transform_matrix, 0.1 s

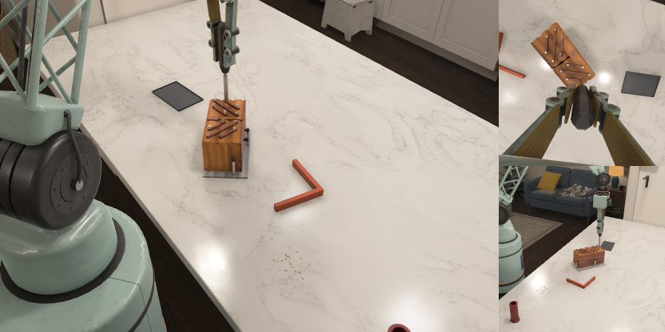R 663 -75 251, 3 1 -100, 54 84 2, 28. Base. Camera -384 -426 822, 73 20 -65, 26 -97 0
matrix: -0.841 0.539 0.034 0.663 0.540 0.842 0.006 -0.075 -0.025 0.023 -0.999 0.251; gripper: 0.028
base: 0.000 0.000 0.000

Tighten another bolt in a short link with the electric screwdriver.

matrix: -0.842 0.539 0.031 0.663 0.540 0.842 0.005 -0.075 -0.023 0.021 -1.000 0.249; gripper: 0.000
